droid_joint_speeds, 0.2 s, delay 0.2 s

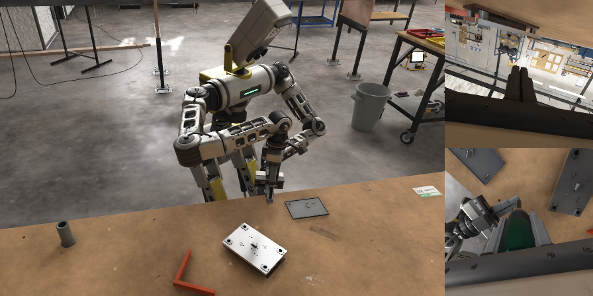R joints 86 45 -76 114 91 -101 37, 399 -159 211, 2 1 -100, 53 -85 0, 35. L joints 46 14 -100 102 -44 -50 -85, 392 -153 87, 70 -70 -12, 71 71 0, 1. Torso joints 379. Base. Camera 944 -883 925, -62 55 -57, 65 76 2

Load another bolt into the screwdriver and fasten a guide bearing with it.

[0.01, -0.01, 0.01, -0.02, 0.01, -0.01, -0.01, 0.77, 0.00, 0.00, 0.00, 0.00, 0.00, 0.00, 0.00, 1.00, 0.000, 0.000, 0.000, 0.00]
